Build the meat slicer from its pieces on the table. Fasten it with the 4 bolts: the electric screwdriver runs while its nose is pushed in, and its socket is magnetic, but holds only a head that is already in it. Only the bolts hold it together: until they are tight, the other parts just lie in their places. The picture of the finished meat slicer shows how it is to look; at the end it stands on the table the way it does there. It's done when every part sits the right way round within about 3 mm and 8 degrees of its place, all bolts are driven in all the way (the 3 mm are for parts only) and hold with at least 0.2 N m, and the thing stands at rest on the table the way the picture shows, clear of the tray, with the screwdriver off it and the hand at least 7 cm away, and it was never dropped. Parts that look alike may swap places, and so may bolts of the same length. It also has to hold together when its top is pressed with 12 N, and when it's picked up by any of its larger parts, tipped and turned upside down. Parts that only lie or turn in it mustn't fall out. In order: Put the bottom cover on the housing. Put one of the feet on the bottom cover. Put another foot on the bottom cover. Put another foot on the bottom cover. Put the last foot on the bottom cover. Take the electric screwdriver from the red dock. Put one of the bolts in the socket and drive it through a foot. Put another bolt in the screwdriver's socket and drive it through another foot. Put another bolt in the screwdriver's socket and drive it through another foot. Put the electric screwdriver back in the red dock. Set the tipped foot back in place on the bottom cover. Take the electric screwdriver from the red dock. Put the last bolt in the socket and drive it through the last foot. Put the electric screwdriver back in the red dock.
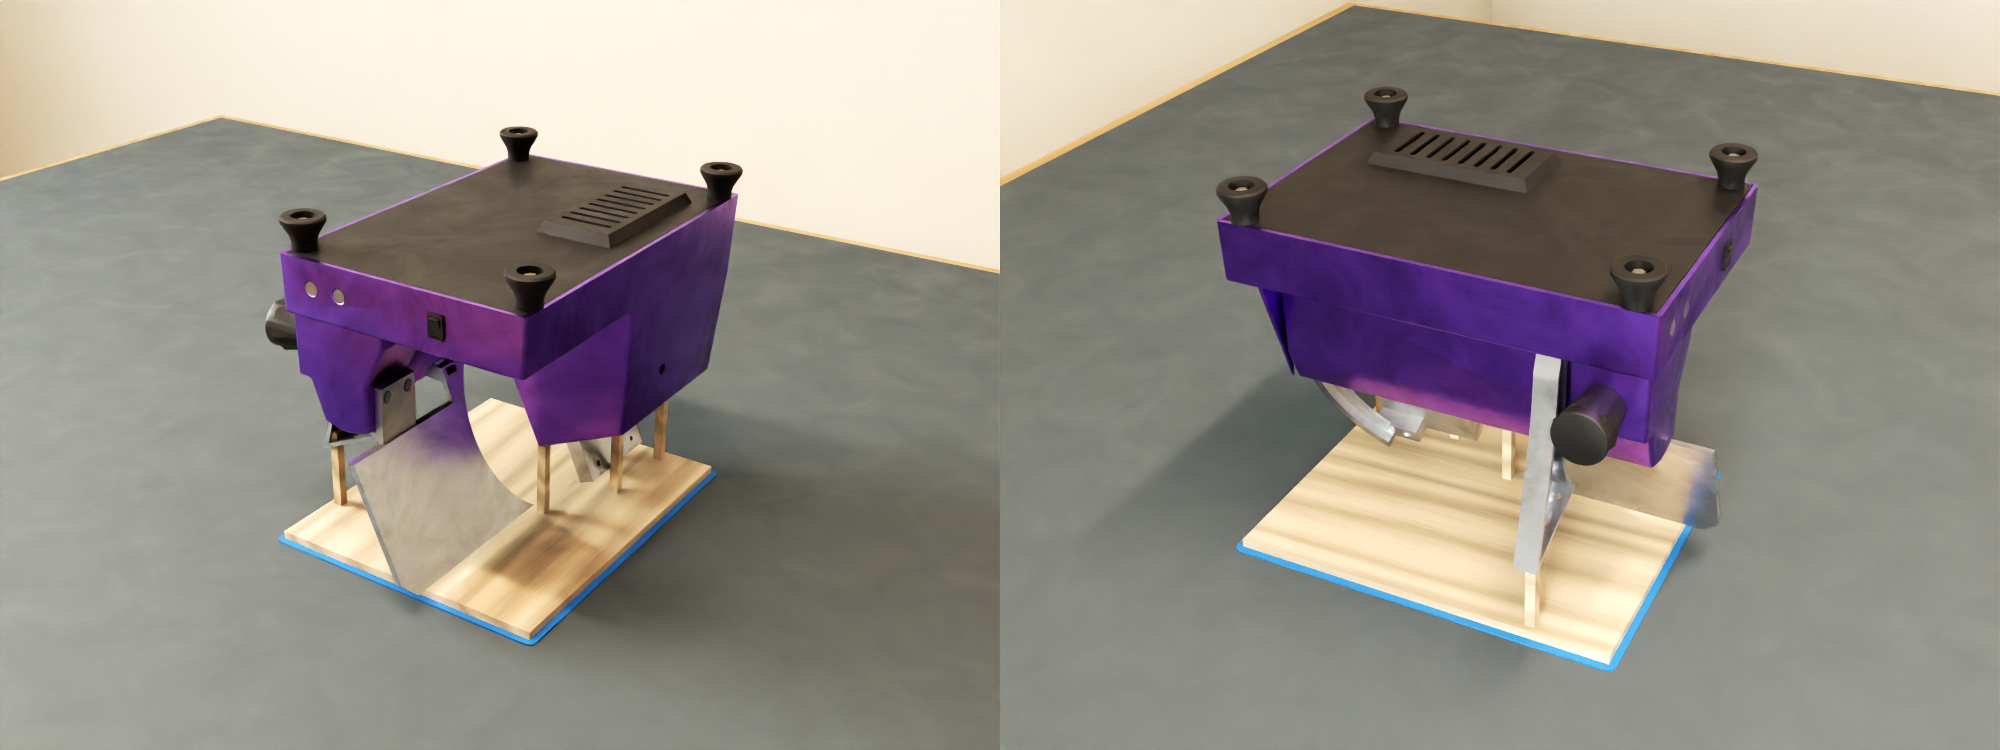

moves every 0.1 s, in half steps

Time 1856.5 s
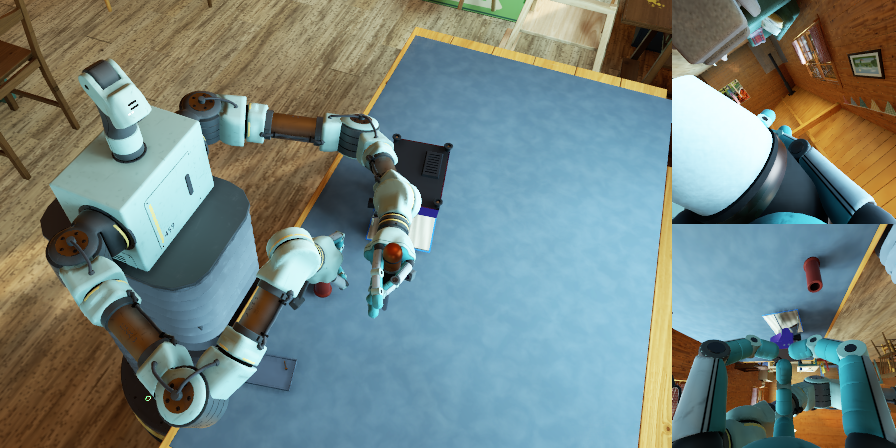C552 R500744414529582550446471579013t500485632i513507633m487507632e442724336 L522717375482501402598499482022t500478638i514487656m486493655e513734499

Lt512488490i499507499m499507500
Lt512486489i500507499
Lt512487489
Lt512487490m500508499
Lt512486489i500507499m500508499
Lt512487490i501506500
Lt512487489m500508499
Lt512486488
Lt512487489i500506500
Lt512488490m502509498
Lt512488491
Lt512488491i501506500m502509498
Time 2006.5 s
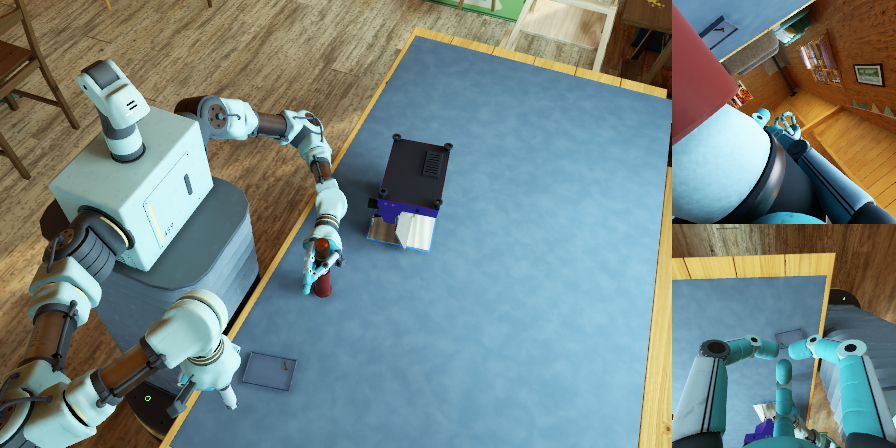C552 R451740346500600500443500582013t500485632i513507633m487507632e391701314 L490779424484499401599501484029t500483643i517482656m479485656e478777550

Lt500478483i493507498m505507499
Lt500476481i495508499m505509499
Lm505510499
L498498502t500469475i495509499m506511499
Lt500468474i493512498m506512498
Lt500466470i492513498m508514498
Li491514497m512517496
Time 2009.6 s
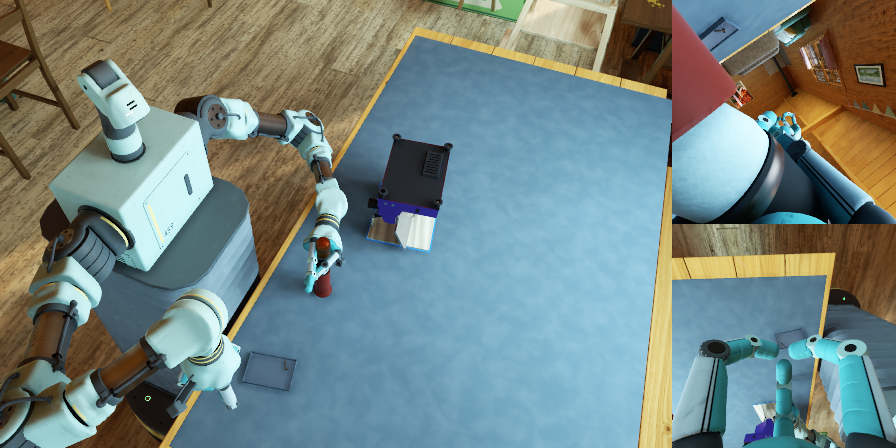C552 R451740346500600500443500582013t500485632i513507633m487507632e391701314 L490779424484500401599500484019t500482642i512487655m486491656e478777550

Lt500468469m507521493
Lt500468469m506520493
Lt500469470m505520493
Lm503519494
Lt500469470i496517497m500517494
hold
Lt500469470m497515496
Li496518497
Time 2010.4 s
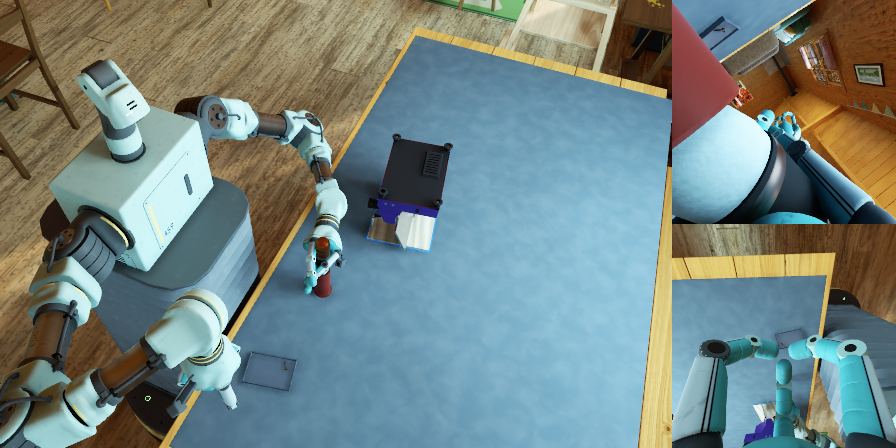C552 R451740346500600500443500582013t500485632i513507633m487507632e391701314 L490779424484499401599500484014t500483642i514486656m493498650e478777550

Li497518497m495513499
Lt500469470m494512500
Lt500470471i493520496m493512500
Lt500469470i492521495m494512499
Lt500470471i491522495m495513499
Li491522494m495512499
Li491522494m495513499
Lt500471472i492522494m496513499
Li493521494m496513499
Lt500471472i492522493m496513499
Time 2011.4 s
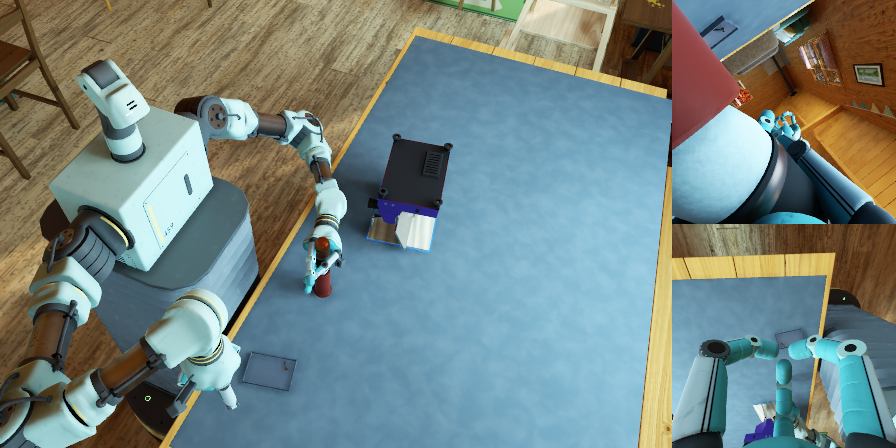C552 R451740346500600500443500582013t500485632i513507633m487507632e391701314 L490779424484499401599501484022t500480640i514486656m486493655e478778550

Li494521494m495512499
Li496520494
L498496502t500472474i499518494m497514498
L498492502i501516496
L498484502i502514498m498515498
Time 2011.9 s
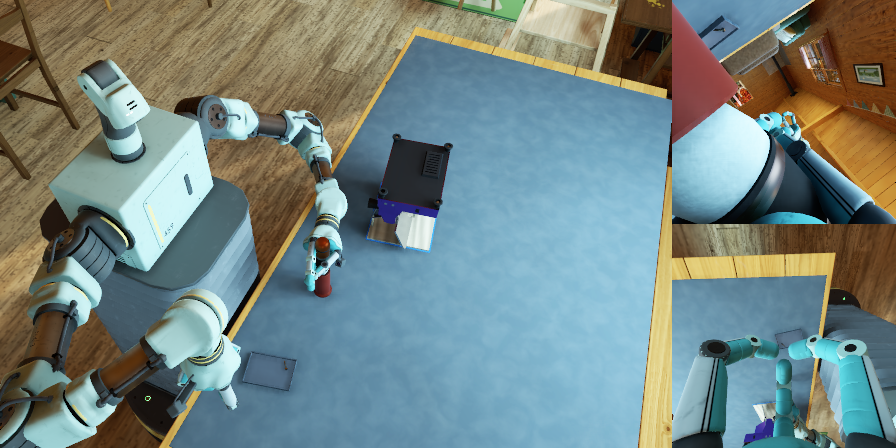C552 R451740346500600500443500582013t500485632i513507633m487507632e391701314 L490779424484499401599500484015t500483642i509493652m484491656e478777550

L498470502t500470472i504511499
L498450502i504511500
L500430500i503511500m499517497
L498410502i503510500
L498396504i501511499m499517497
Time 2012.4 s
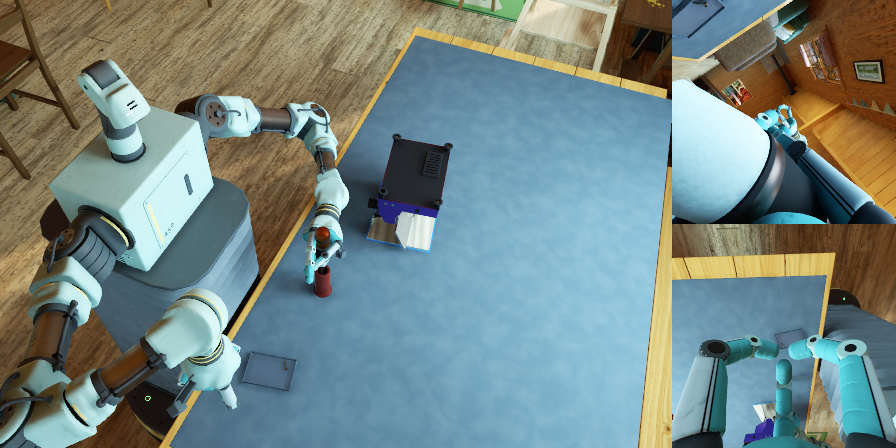C552 R451740346500600500443500582013t500485632i513507633m487507632e391701314 L490767424484499401599500484019t500481641i512490654m485491656e483771551

L498388504504500500500
L502386504m498516497
L510386503t500472474i499512499
L521386506t500471473m497516497
L535388509t500472474i498513498
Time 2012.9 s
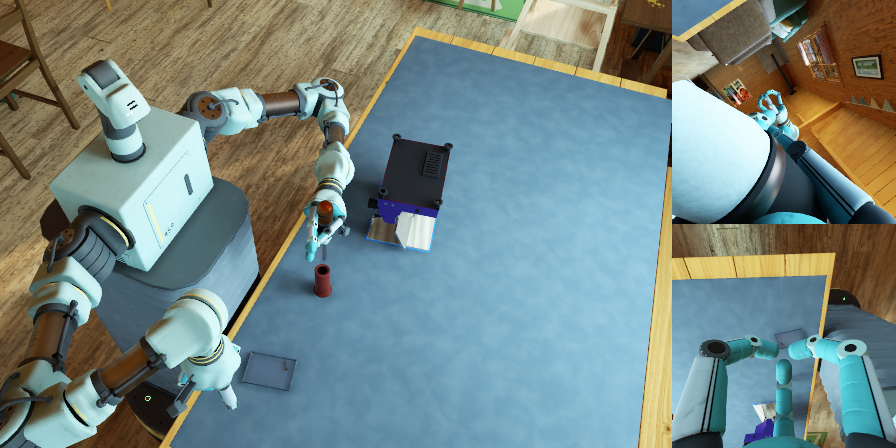C552 R451740346500600500443500582013t500485632i513507633m487507632e391701314 L492745425484500401599501484019t500482642i514487656m487493655e493751553

L547392512t500471473m497516498
L560396515500502498500t500471473i496515497m495515498
L566396516t500471473m496516498
L568394516t500472474m496516498
L566392516
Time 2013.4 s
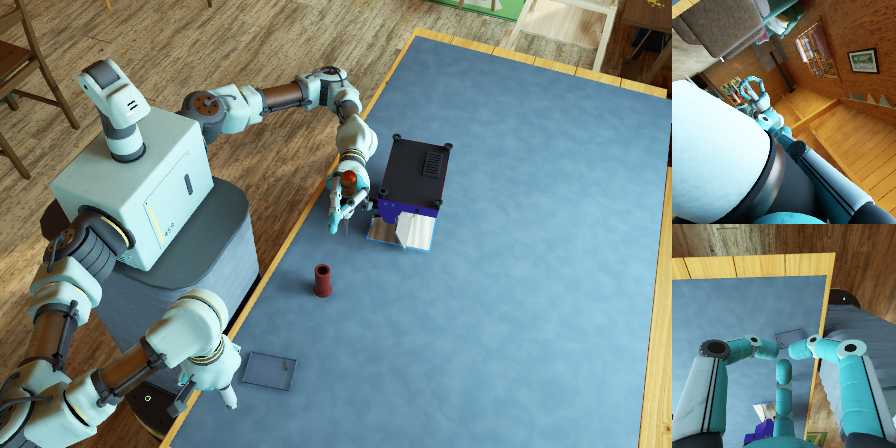C552 R451740346500600500443500582013t500485632i513507633m487507632e391701314 L503726427483500401599500483019t500481641i512488655m485492655e496740553

L562398517502502500500i498514498
L554406515t500472475
L541426512t500472474
L529446509t500470473
L516468505t500469473
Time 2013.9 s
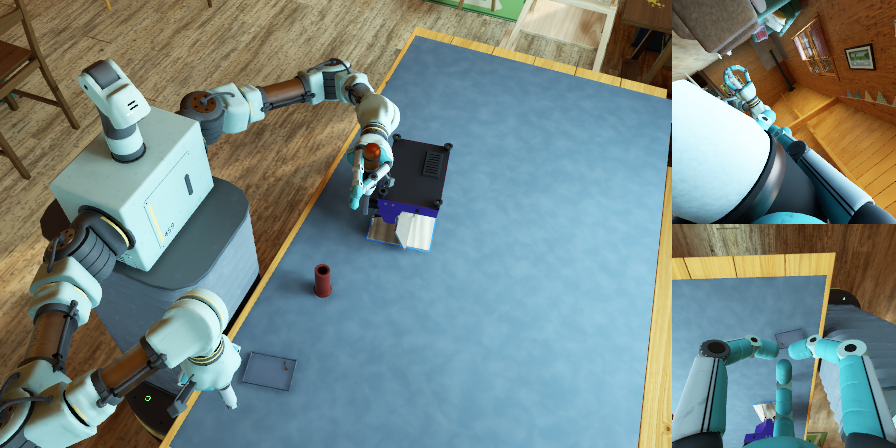C552 R451740346500600500443500582013t500485632i513507633m487507632e391701314 L515709430482500402598500482021t500483642i514487656m483491656e499733550

L508482503t500470473
Lm499517497
Li496515497
Lt500468472
Lm500517496
Lt500468471
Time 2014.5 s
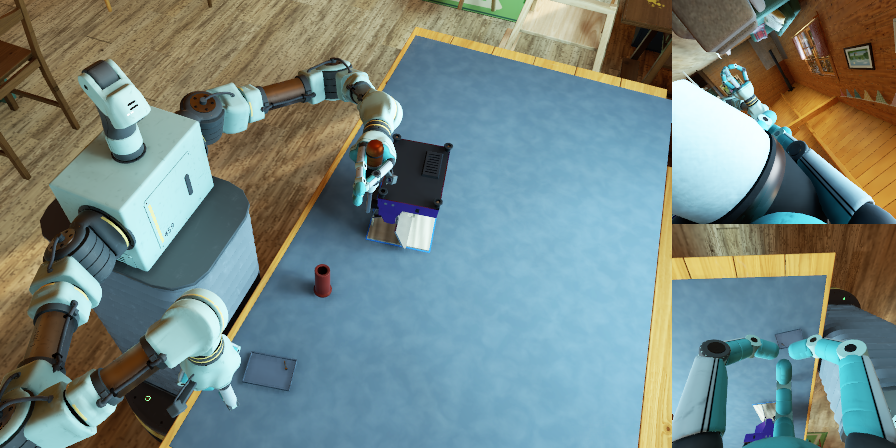C552 R451740346500600500443500582013t500485632i513507633m487507632e391701314 L516707430482500402598500482019t500483642i512488655m485492655e500732549

Lt500470472
Lt500471472m498516497
Lt500472474m498516497 B500501500
B500508500
Lt500472474 B501521500
Lm497515498 B501536500
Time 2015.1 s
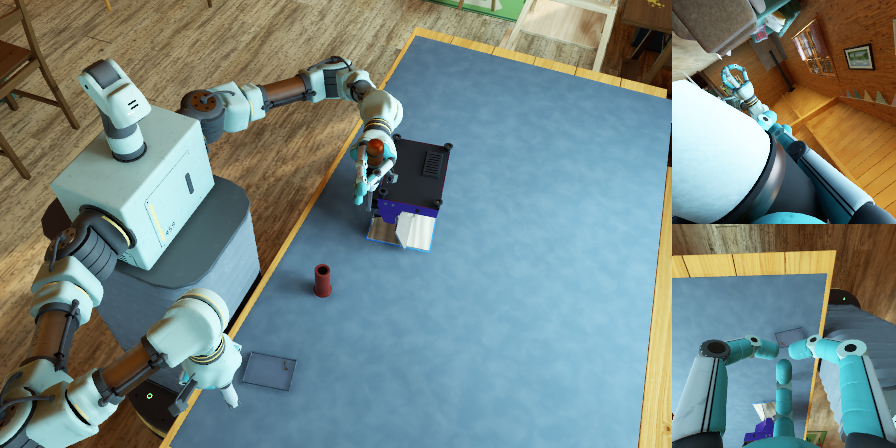C552 R451741348501600501443500582013t500485632i513507633m487507632e393701318 L516707432482500402598500482014t500485644i512488655m488494654e502732553

B501548500
Lt500470471m496514498 B501556500
Lt500471473m495514499 B502557500
B502554500
Lm496514498 B501545500
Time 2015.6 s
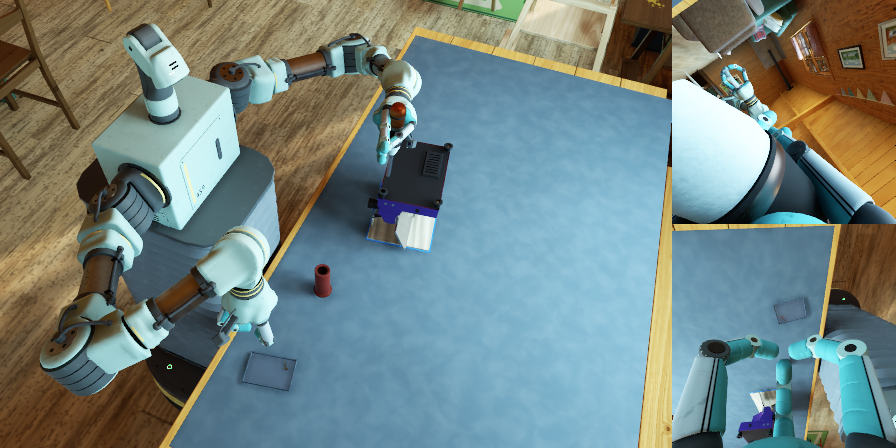C552 R464739374500600500443500582013t500485632i513507633m487507632e405701343 L529708458483499402598501483021t500481641i512488655m483491656e513732578

Li498515498 B501533499
Lm503518496 B501518500
Lm504519496
Lm505519495
L493496495i494517496m505519495
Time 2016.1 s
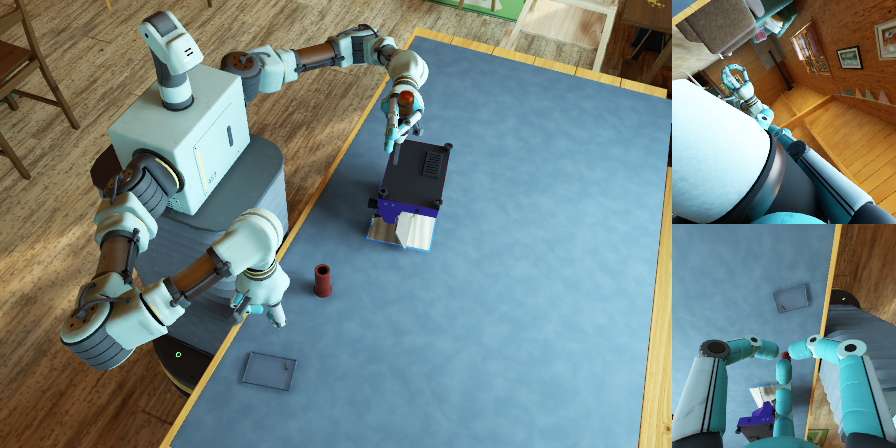C552 R468740383500600500443500582013t500485632i513507633m487507632e408701351 L533708468482499402598500482024t500483642i516486657m481490657e518732586

Lm506519495
Lm506519494
Lm501517495
Lm506519493
Lt500470472m502517494
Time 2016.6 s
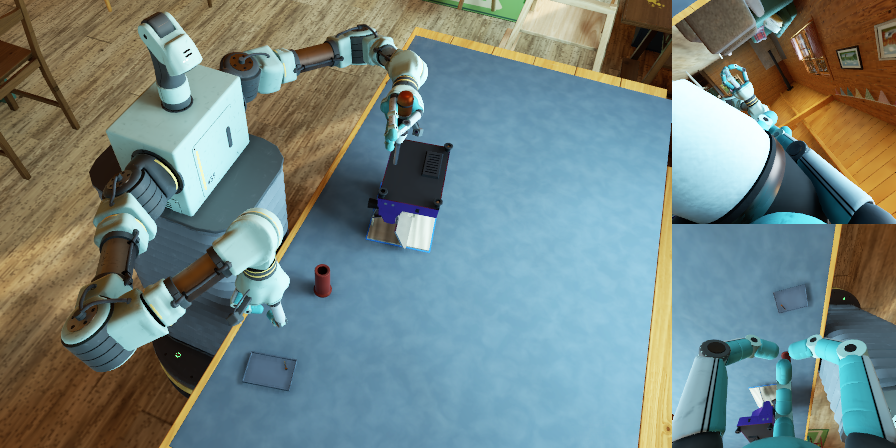C552 R468740383500600500443500582013t500485632i513507633m487507632e409701351 L533708468482499402598500482018t500482642i512488655m485492656e517732587

hold
Lt500470472m495513498
Lt500472473i499514498m494512499
Lt500471473
Lm493512499
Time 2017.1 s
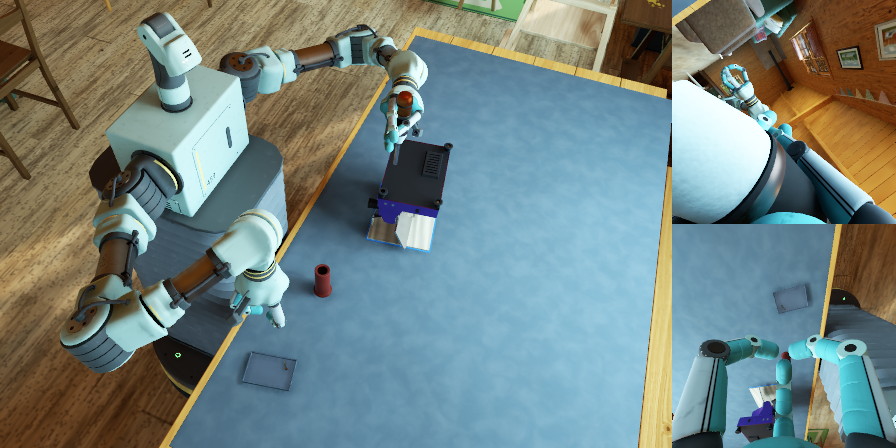C552 R468740383500600500443500582013t500485632i513507633m487507632e409701351 L533708467482500402598500482015t500482642i513488655m490495652e518732587

Lm493512500
hold
Lm494512500
hold
Lt500468470m495513499
Lm495513499
Lt500469470m495513499
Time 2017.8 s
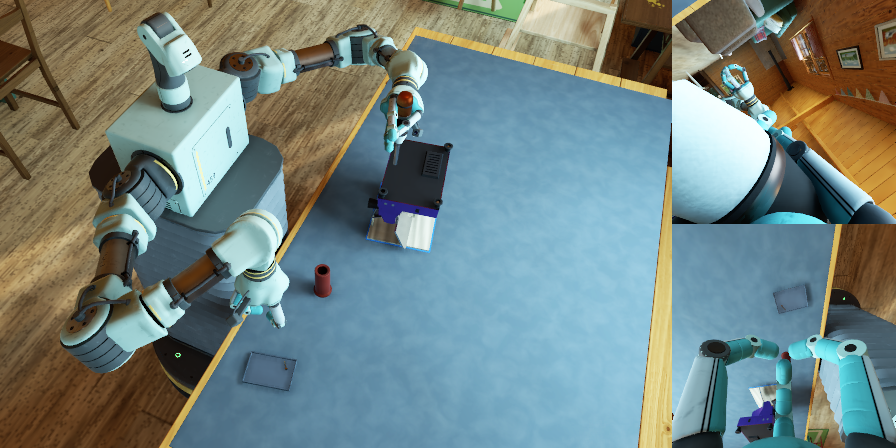C552 R468740383500600500443500582013t500485632i513507633m487507632e409701351 L533708467482500402598500482023t500479639i513488655m482491656e517732586

Lt500472473
Lm497514498
Lt500473474m499515497
Lt500473474m500515497
hold
Lt500471473
R498500502t500498500i502501500m498501500
R496510502 Lm498514498
R494526505t500495500i505503500m495503500
R494546505t500494500i506503500m494503500
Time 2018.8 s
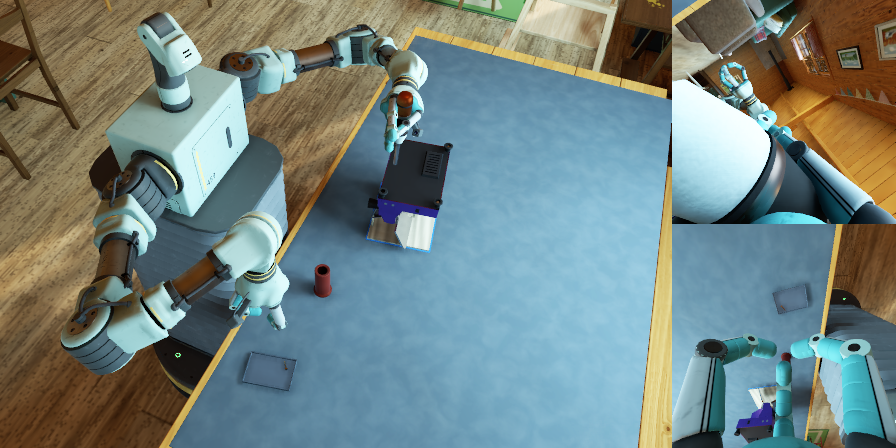C552 R468743383500600500443500582021t500481633i516509633m484509632e409702351 L533708467482500402598500482019t500483642i513488655m484492655e517732586

R493568507i504503500
R493592509t500489500i510506500m490506500 Lt500469471
R491610511t500496500i504502500m496503500
R489618511t500491502i509505503m491505503
R487620513t500497500i503502500m497502500
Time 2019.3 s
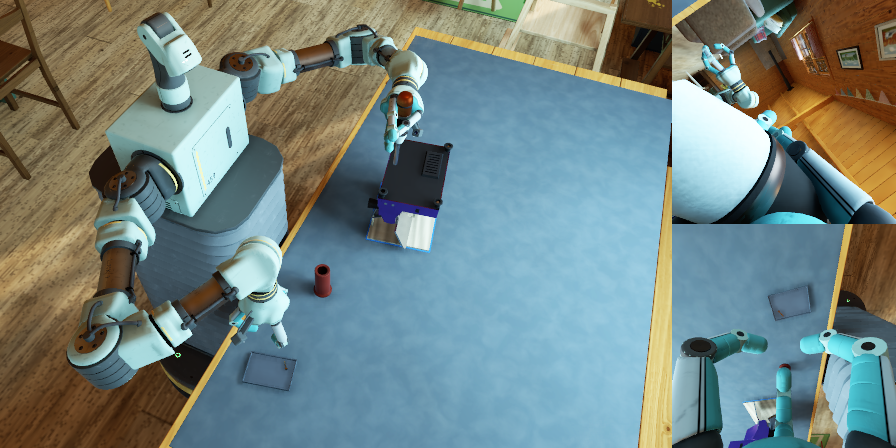C552 R467760385500600500443500582040t500472633i524514633m476514633e408712349 L533708467482500402598500482020t500481641i513488655m484492655e518732587

R485620515t500494503i509505507m491505507
R485622517i505503503m495503503
R487624517t500492509i510506511m490506511 Lt500472473
R487620515t500494506i504502504m496502504 Lt500471473
R489606513t500488509i509505507m491505507
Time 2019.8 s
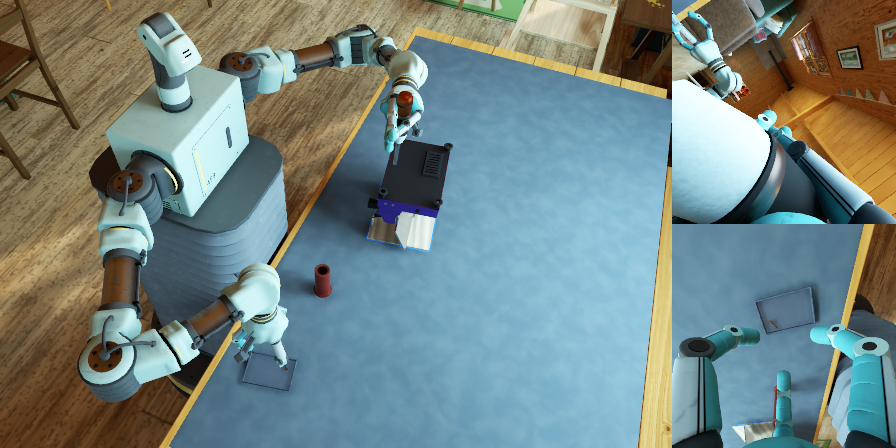C552 R465788388500600500443500582065t500461642i536521643m464521643e407725348 L533708467482500402598500482018t500484643i513488655m484492655e518732587

R491590511t500496504i501500502m499500502 Lt500472474
R493566507t500491503i507504503m493504503 Lm499514498
R494544505t500486501i512507501m488507501
R496522502t500482501i515509501m485509501 Lt500469471
hold
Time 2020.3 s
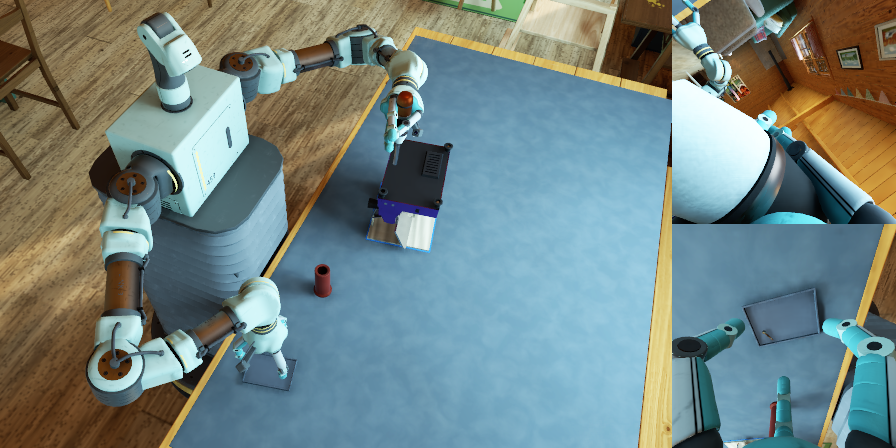C552 R464800389500600500443500582103t500440647i551530647m448530647e407732349 L533708467482500402598500482021t500481641i513488655m483491656e517732586

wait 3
Lt500472474m501515497
hold
Lm501515497
Lt500470472
hold
hold
Lt500471473
Lt500473474
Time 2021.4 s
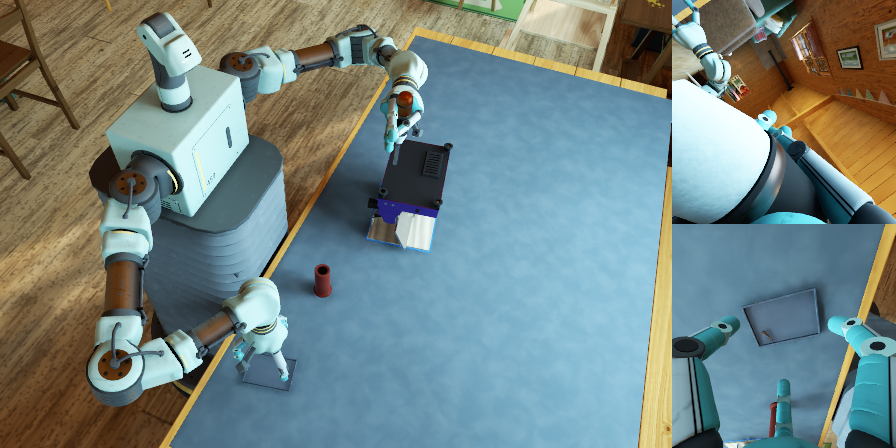C552 R464800389500600500443500582109t500437647i554531647m446531647e407732349 L533708467482500402598500482020t500480641i513488655m485492655e518732586

hold
Lt500469471
Lt500473475m499514498
Lt500474475
Lt500472474
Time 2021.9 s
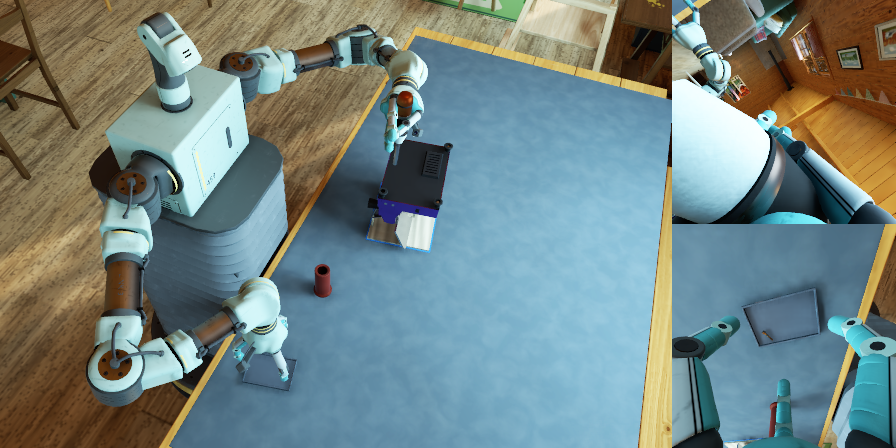C552 R464800389500600500443500582109t500437647i554531647m446531647e407732349 L533708467482500402598500482020t500482642i513488655m484492656e518732586

Lm500515498
Lt500472474
Li498515498m500515498
Lm503516497
Lt500471473m503517497
Lt500472474m502516497
Lt500471473
Lt500472474m504517496
Lt500471473i494518496m505518495
Lt500471473m506519495
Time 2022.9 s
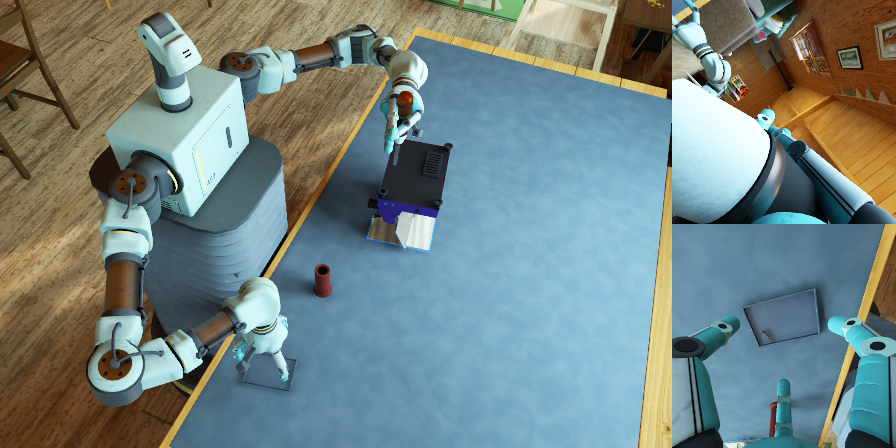C552 R464800389500600500443500582109t500437647i554531647m446531647e407732349 L533708467482500402598500482023t500481641i513488656m482490657e517732586

Lt500471473i494517496m506519495
Lt500473475m506519494
Lt500472474m504518495
Lt500472474i498515497m503517494
Lt500472475m500515495
Lt500471474
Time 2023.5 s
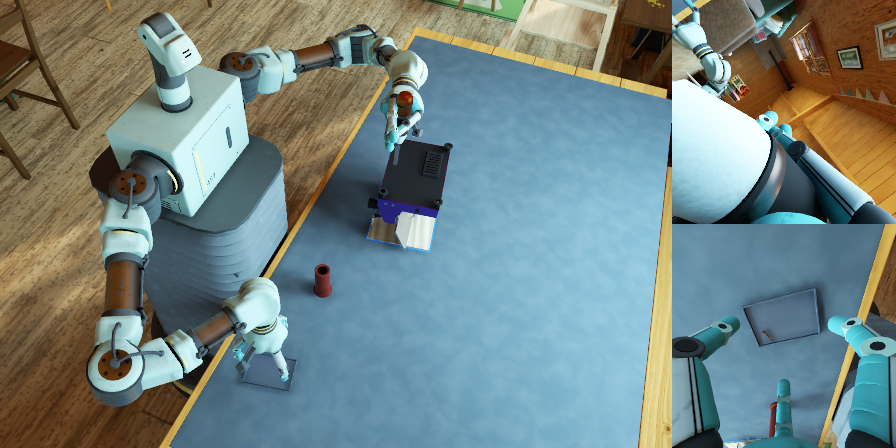C552 R464800389500600500443500582109t500437647i554531647m446531647e407732349 L533708467482500402598500482011t500485644i511489655m491496652e517732586

Lm496513498
Lt500469473m494512499
hold
Lt500469472m494511500
Lt500469472
Lt500469471i499514498m494512500
hold
Lt500472473
Lt500471473i499514498
Lt500473474m499514497
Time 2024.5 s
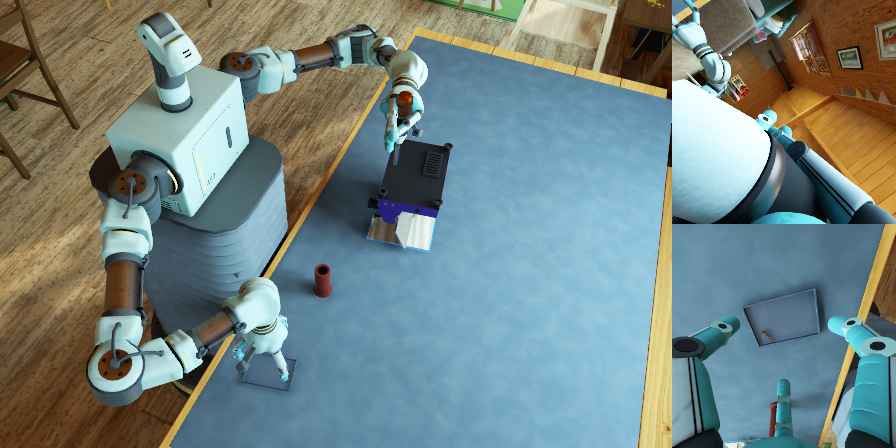C552 R464800389500600500443500582109t500437647i554531647m446531647e407732349 L533708467482500402598500482018t500483642i513488655m486493655e517732586

Lt500472474i499514498
Lt500470472i498514498m498513498
Lm496513499
hold
Lm497513499
Lt500473475
Lt500473474
Lt500472474m501516497
Lt500472474i496515497
Lm502517496
Li495515497m500515497
Li496515497m500515497
hold
Lt500474476
hold
Lt500473475
Rt500503500i498499500m502499500 Lt500474476
R500498500500498500500t500505500i497498500m504498500 Lt500473475m498514498
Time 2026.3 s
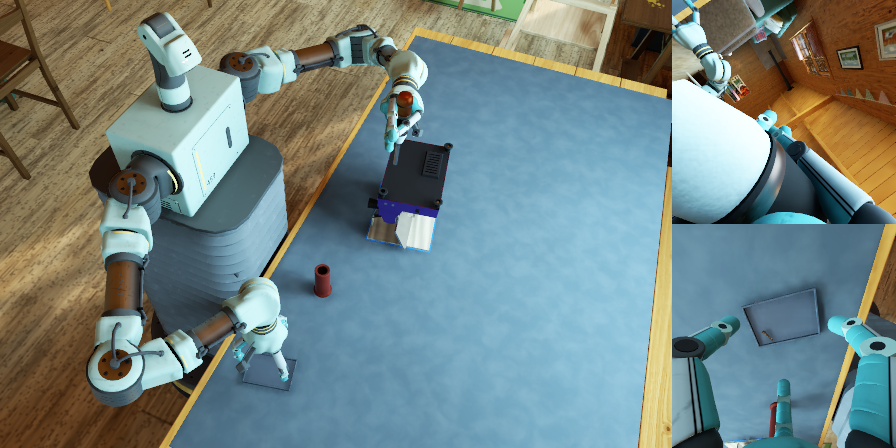C552 R464800389500600500443500582109t500438647i554531647m446531647e407732349 L533708467482500402598500482018t500481641i512488655m486492655e517732586

R502500502500496500500t500506500i495497500m505497500 Lt500473476
R508504505500490500500t500505500i495497500m506497500 Lt500473475m498514498
R513508507500486500500m504498500 Lt500472475
R515512511500480500500t500504500i496498500m504498500e528500504 Lm498515498
R517514511500476500500m503498500 Li498514497
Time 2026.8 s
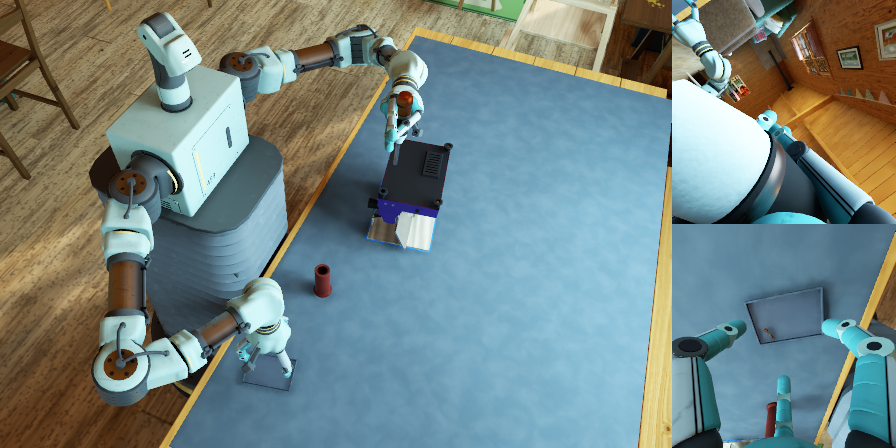C552 R466802390500600500437500578094t500445647i548528647m453528647e409732349 L533708467482500402598500482017t500486644i512488655m484492656e518732586

R519514512500474498500t500505500i495497500m504497500 Lt500469473
R521514510500474498500 Li498514498
R521516512500474500500t500505500i495497500m505497500 Lt500469473i497514498
R521516512500474500500t500505499i495497499m505497499 Lt500471473
R519514512500474500500t500506499i494497499m506497499 Lt500470472i497514497
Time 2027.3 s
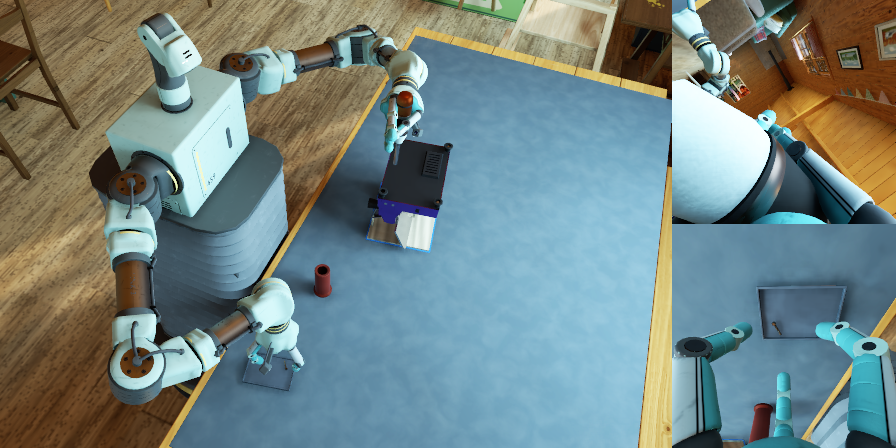C552 R470805392500600500424500565079t500452647i541524647m459524647e415733350 L533708467482500402598500482020t500484643i513487656m483491656e518732586

R517512509500478498500t500506499i495497499m505497499
R513510507500484498500t500507500i494496500m506497500
R508508505500488500500t500507498i494496500m507496500
Li498514498m501516497
Lt500474476
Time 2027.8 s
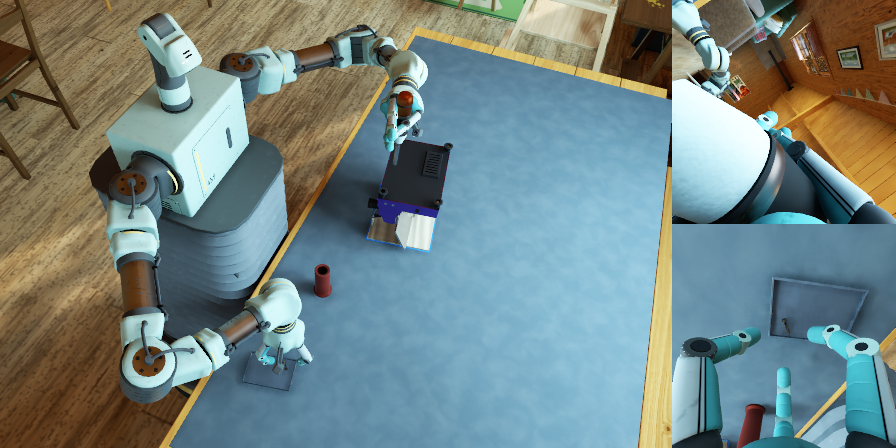C552 R473808393500600500417500556059t500463644i533519646m467519646e419734351 L533708467482500402598500482022t500479639i511488655m483491656e518732586

Rt500501499i498499500 Li499514498
Lt500473475m501517496
Li498514498
Rt500500499 Lm501516496
Lt500471473
Rm501500499 Lt500473474i497515498
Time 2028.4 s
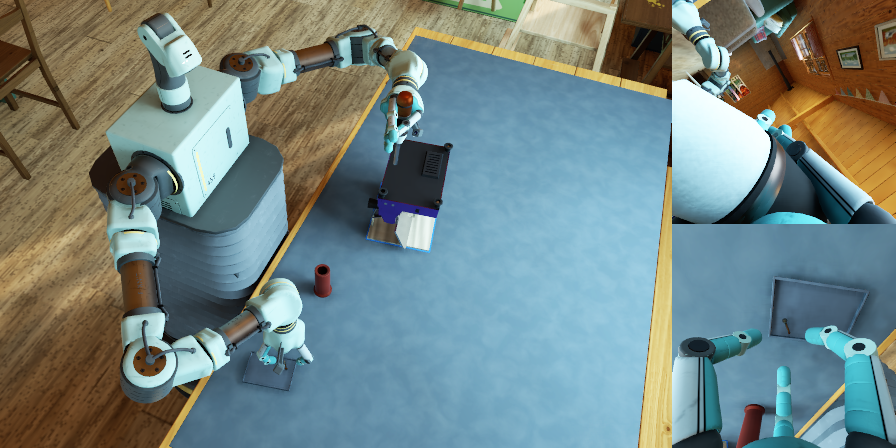C552 R473808393500600500417500555056t500464643i531518646m469518646e419734351 L533708467482500402598500482020t500480640i515486656m488494654e518732586

Ri499500499 Lt500472474i497515498m497514498
Lt500473475i496516497m496514499
Rt500501499 Lt500474476i494517496
Li491519495
Rm500500499 Li490519495m499515497
Rt500501499i500500499m500499499 Li490520494
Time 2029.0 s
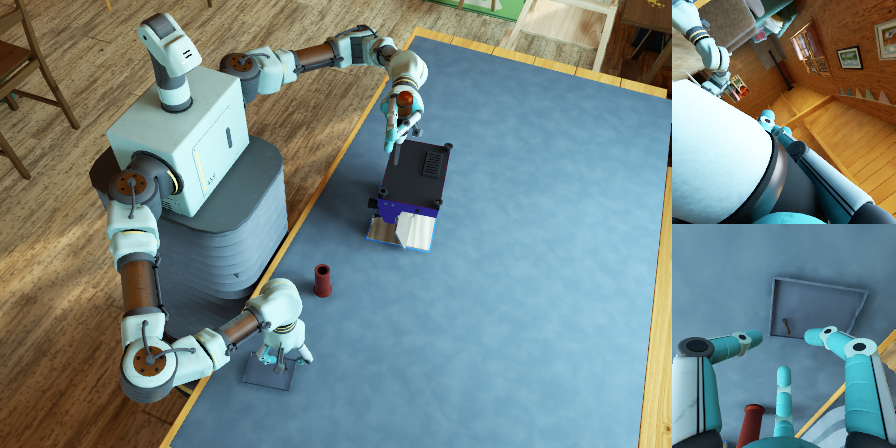C552 R473808393500600500417500555054t500465642i530518645m470518644e419734351 L533708467482500402598500482019t500484643i514486656m485492655e518732586

Li495517496m500516497
Ri500500499m500500499 Lt500469472i491520493
Lt500469471i496517495
Ri500500499 Lt500469471i494518494
Rt500500499 Li500515496
Li500514497
Rm501500499 Li501513498
Li502512499
hold
Lt500474476i502512499
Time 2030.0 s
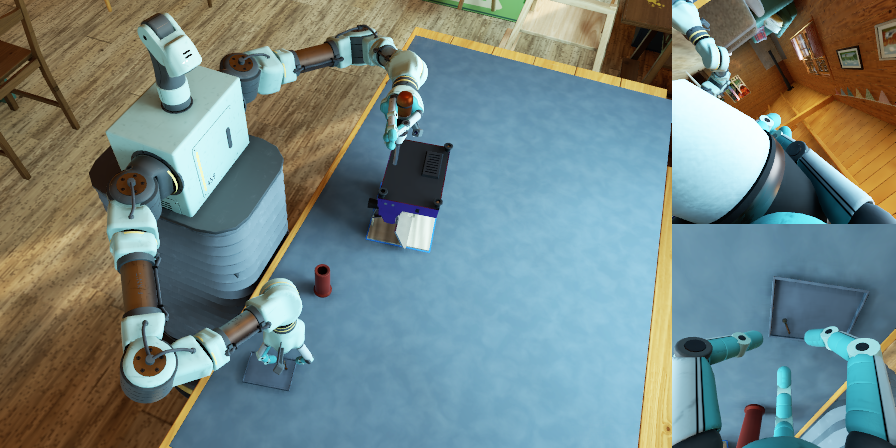C552 R473808393500600500417500555052t500466640i530517643m471517642e419734351 L533708467482500402598500482018t500479639i508491653m485492655e518732586

Ri499500499 Li502512499
Lt500473475
hold
Li500511499
Lt500470473
hold
Li501512499
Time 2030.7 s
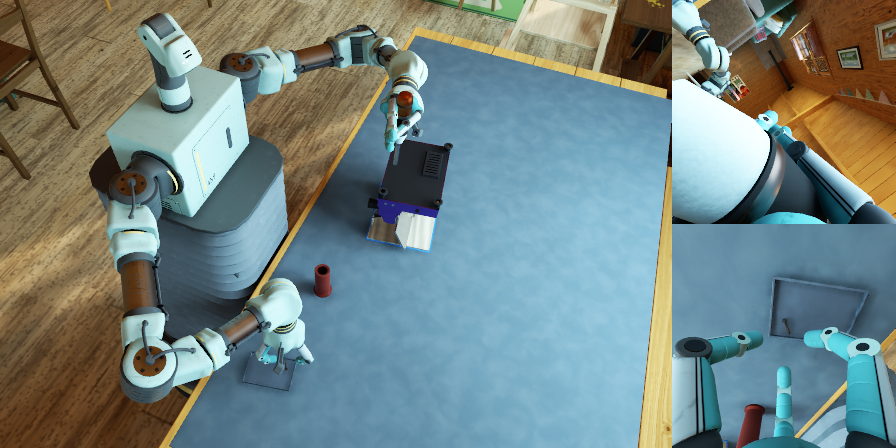C552 R473808393500600500417500555052t500466640i529517642m471517642e419734351 L533708467482500402598500482016t500486644i513488655m485492655e518732586

Rt500501499m500500499 Lt500468472i501511499
hold
Lt500468471i500512499
Ri500499500 Lt500468471
Lt500469471
Li499513498
Ri500500499
Li498514498
R498500498t500502498i496498498m504497498 Li497514498
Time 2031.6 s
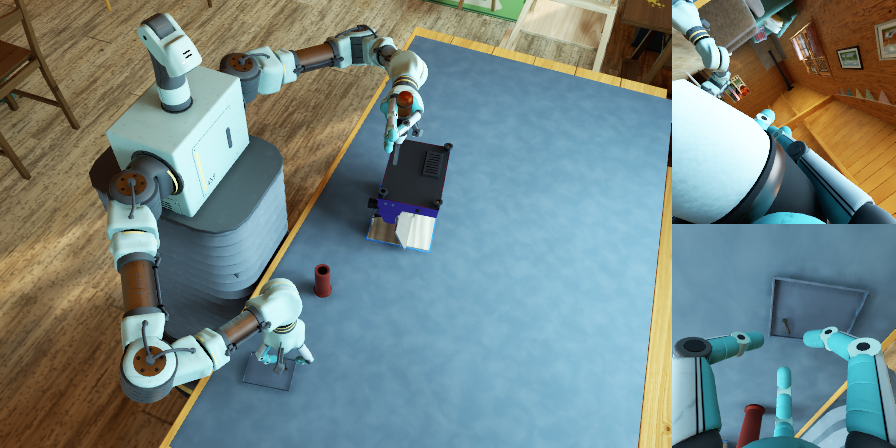C552 R473808393500600500417500555050t500467639i529517642m471517641e419734351 L533708467482500402598500482021t500482641i515487656m485492655e518732586

R497506494t500503498i495498498m505497498
R497516488i496498498
R494526480t500502499m502499499 Li497514498
R494532476i499499499m501499499
R494534476t500501499i499499499m501499498 Lt500470471i498514498
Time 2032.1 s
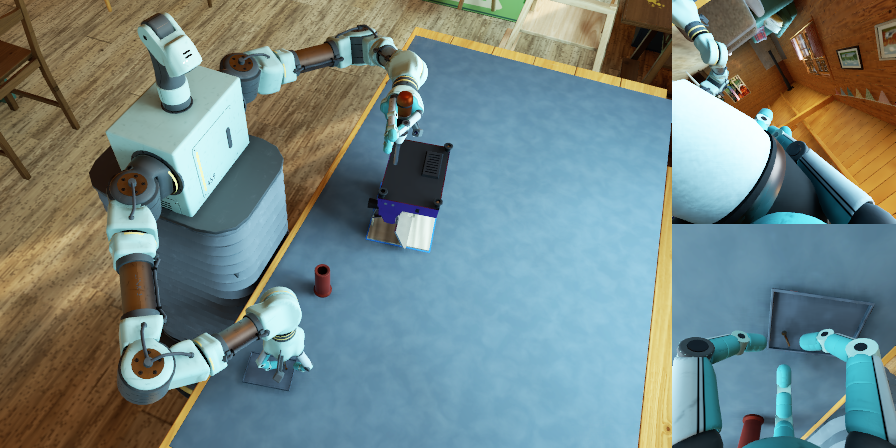C552 R473812391500600500417500555041t500470637i524514639m476514639e417736351 L533708467482500402598500482023t500482641i517485657m485492655e518732586

R496528482t500501498i499499498m501499498 Lt500470472i496516497
R497524488t500501498i499499498m501499498 Lt500470471
R499516494t500502497i499499497m501499497 Lt500471472i496516497
R498510498t500505495i496498491m504498491 Lt500468470i496516497
R498506500t500514495i489494491m511494492
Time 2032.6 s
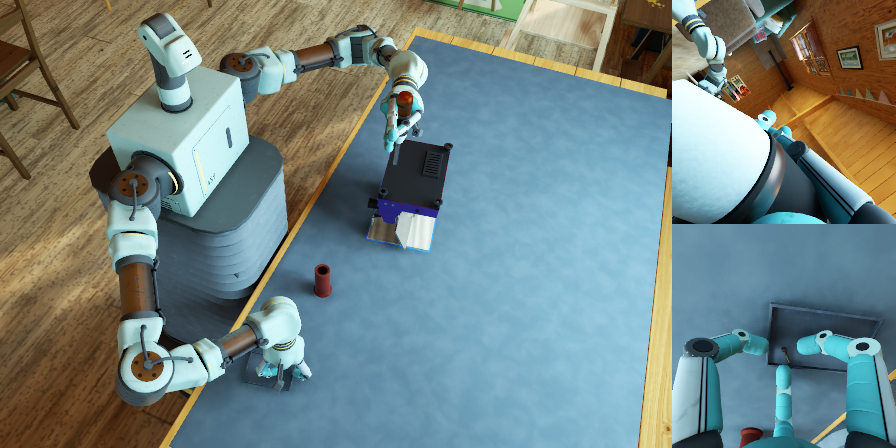C552 R473817388500600500417500555031t500475631i520511632m480511631e416738351 L533708467482500402598500482020t500480641i512487655m485492655e518732586

Rt500512497 Li496516497
Rt500508499i494497498m506497498
Ri498499500m502499500
Ri499499500m501499500
Rt500502500i498499500m502499500 Li497516497
Rt500502500i498498500m502499500
Rt500503500i498499500m502499500 Li498516497
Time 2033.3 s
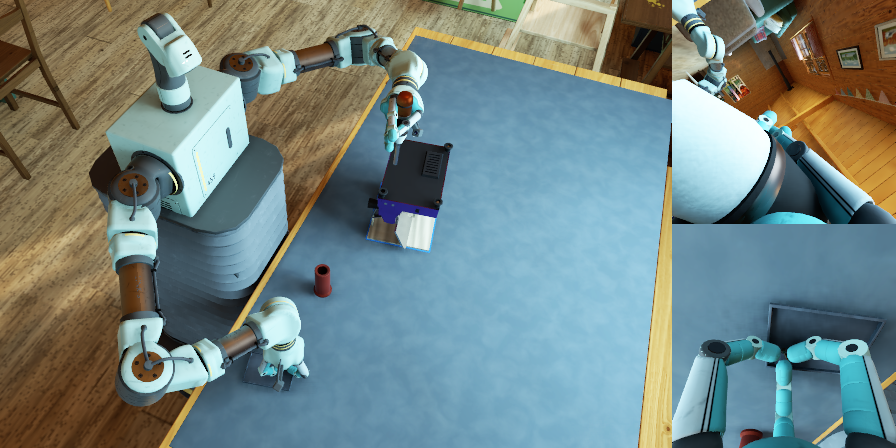C552 R473817388500600500417500555009t500487630i511506628m489506629e416738351 L533708467482500402598500482019t500482642i512488655m485492655e518732586

Rt500503500i498499500m502499500
Ri497499500m502499500
R498500500t500502500m503498500 Lm498515497
R498502500t500502500i497498500 Li500515498
R494504497t500502500m502498500
